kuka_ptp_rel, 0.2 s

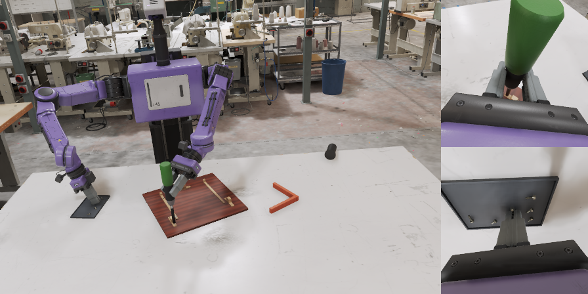R joints 107 68 50 94 95 67 96, 506 -349 780, 5 31 -95, -98 18 0, 2. L joints 108 -5 27 52 60 -22 92, 743 -62 910, 56 -66 -50, -77 -64 0, 31. Torso joints 676. Base. Camera 1825 -63 1562, -89 15 -43, 20 98 -7

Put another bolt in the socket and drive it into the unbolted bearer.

R: PTP_REL {A1 1.99, A2 0.65, A3 0.04, A4 0.74, A5 -0.74, A6 2.21, A7 -0.11}
R: GRIP(0.3)
L: PTP_REL {A1 0.01, A2 0.04, A3 0.03, A4 0.04, A5 0.01, A6 0.02, A7 -0.05}
L: GRIP(0.0)
